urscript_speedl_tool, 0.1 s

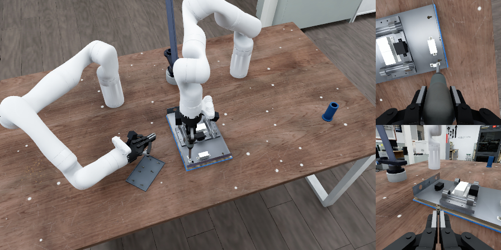R -141 1015 733, 67 20 71, 73 1 -69, 2. L 21 899 666, 1 100 0, 9 -1 -100, 34. Camera 1096, 1 78 62, 100 -1 0

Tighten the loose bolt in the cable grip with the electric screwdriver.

speedl(in_tool([0.000, 0.000, 0.000, 0.00, 0.00, 0.00]), a=5) # right
rq_move(255) # right
speedl(in_tool([0.000, 0.000, 0.019, 0.00, 0.00, 0.00]), a=5) # left
rq_move(254) # left
